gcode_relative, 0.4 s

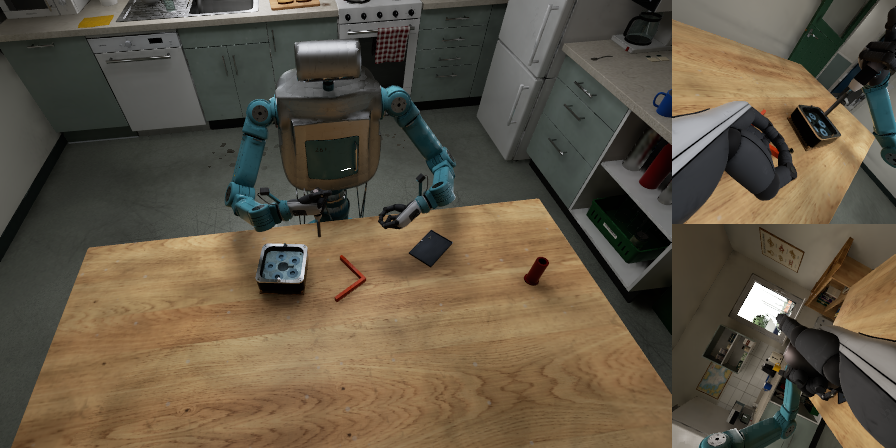R 444 -48 1112, -65 70 29, 71 70 -8, 0, tips 66 95 79, 21 31 69, 5 31 59. L 433 122 929, -46 -82 -34, -89 41 21, 0, tips 18 -41 106, 19 -53 107, 7 -45 63. Base. Camera 1310 -114 1902, -66 7 -75, 13 99 -3

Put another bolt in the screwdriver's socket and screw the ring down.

T1 G91 G1 X-9.0 Y78.8 Z30.7 A0.2 B-0.3 C3.7 S0.0
T2 G91 G1 X15.4 Y-27.0 Z-7.0 A-18.7 B1.2 C-4.4 S0.0
